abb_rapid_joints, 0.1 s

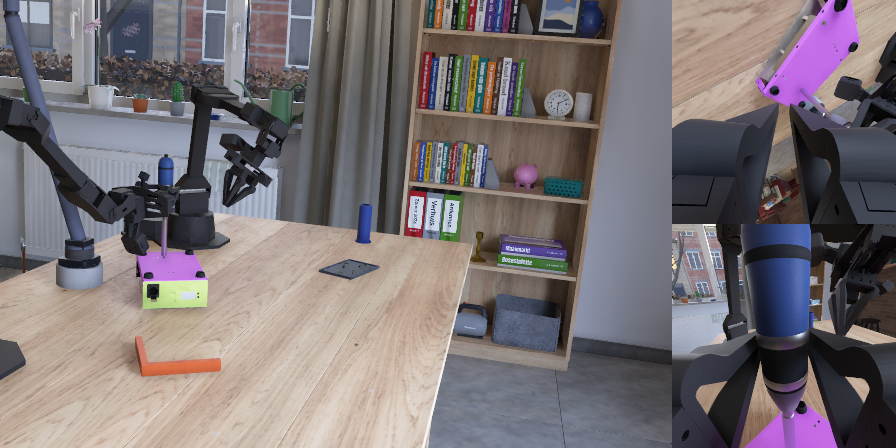R joints 78 14 119 1 -48 -1, 181 69 981, 23 97 9, 97 -23 0, 34. L joints 40 11 87 32 91 14, 290 139 958, -44 -33 -84, -28 -84 47, 10. Camera 897 -1465 1298, -21 95 -22, 97 23 7
T_ROB_R: MoveAbsJ [77.7,13.7,119.1,1.0,-48.1,-0.6], vmax, fine, tool0;
T_ROB_R: g_MoveTo 33.8;
T_ROB_L: MoveAbsJ [39.7,11.4,86.7,32.1,90.5,14.3], vmax, fine, tool0;
T_ROB_L: g_MoveTo 10.0;

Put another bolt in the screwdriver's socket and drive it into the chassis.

T_ROB_R: MoveAbsJ [77.7,13.9,119.0,0.7,-48.2,-0.6], vmax, fine, tool0;
T_ROB_R: g_MoveTo 29.5;
T_ROB_L: MoveAbsJ [36.0,13.5,86.2,28.4,88.1,21.6], vmax, fine, tool0;
